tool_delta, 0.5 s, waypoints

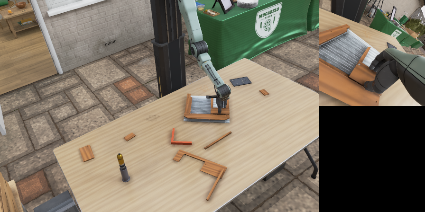R 296 1274 1504, 0 100 -3, 19 3 98, 46, tips 19 22 148, 27 85 150, 5 89 150, -16 82 145. Base. Camera 1331, -6 63 78, 100 10 0

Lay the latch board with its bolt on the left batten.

R500500506501501500485t501516497i500490498m500494499r500500500 B500500500
